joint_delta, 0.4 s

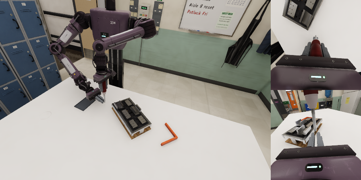R joints 40 37 -102 82 29 17 -127, 477 23 104, 49 85 -17, 87 -50 0, 7. L joints 101 15 -113 90 -71 10 47, 488 42 235, 0 1 -100, 89 -46 0, 33. Torso joints 821. Base. Camera 1137 272 753, -79 -2 -61, -9 99 9

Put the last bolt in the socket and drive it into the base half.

R497532494528507507494501 L529538473495509527392490 B500500500
